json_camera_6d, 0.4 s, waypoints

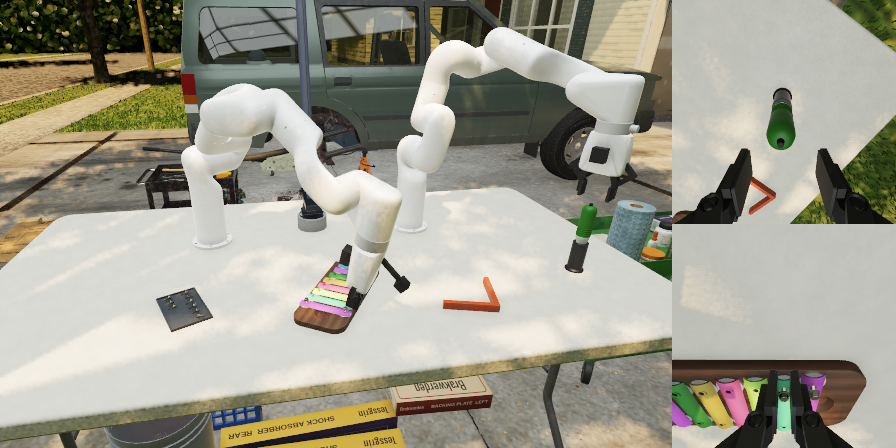R 45 171 969, -20 86 48, -37 38 -85, 11. L 674 -88 1073, 0 91 41, 64 31 -70, 60. Camera 1360, 0 -91 -41
{"right": {"position": [0.045, 0.171, 0.969], "rotation": [0.907, 0.346, -0.242, -0.372, 0.384, -0.845], "gripper": 0.011}, "left": {"position": [0.674, -0.088, 1.073], "rotation": [0.770, -0.263, 0.581, 0.638, 0.314, -0.703], "gripper": 0.060}}

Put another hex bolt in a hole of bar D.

{"right": {"position": [0.045, 0.171, 0.969], "rotation": [0.907, 0.345, -0.242, -0.371, 0.384, -0.845], "gripper": 0.026}, "left": {"position": [0.674, -0.088, 1.074], "rotation": [0.770, -0.263, 0.581, 0.638, 0.314, -0.703], "gripper": 0.060}}
